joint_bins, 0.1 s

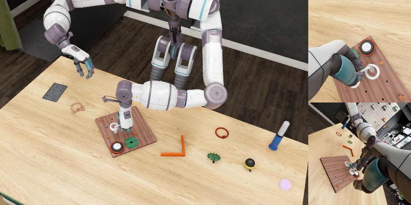R joints 52 71 -32 117 115 -61 -62, 562 -262 1053, 17 26 -95, 3 96 26, 30, tips 21 33 153, 30 83 154, 6 83 154. L joints 76 28 -72 101 54 -99 118, 639 -6 855, -29 -38 -88, -54 -69 48, 1, tips 22 -49 152, 30 -69 154, 6 -71 153. Torso joints 502. Base. Camera 1550 543 2149, -64 -26 -72, -43 90 5

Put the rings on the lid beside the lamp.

136 125 125 124 124 114 133 64 128 128 128 128 128 128 128 128 128 127 127 127 126 127 129 127 0 128 128 128 128 128 128 128 128 128 128 128 128 128
